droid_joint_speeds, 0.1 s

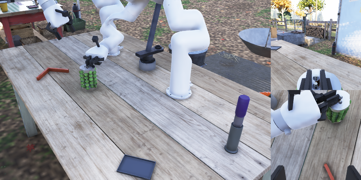R joints 94 -54 -71 129 -20 76 -66, 402 -200 236, -28 42 -86, 94 30 -16, 89. L joints 109 48 -36 110 -49 86 144, 369 -3 134, 77 64 0, 64 -76 2, 12. Camera 860 1068 644, -50 -70 -51, -81 59 0

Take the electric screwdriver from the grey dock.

[0.65, -0.24, -0.57, -0.23, 0.19, -0.15, -0.33, 0.00, 0.03, -0.06, -0.01, 0.00, 0.00, 0.05, -0.04, 0.86]
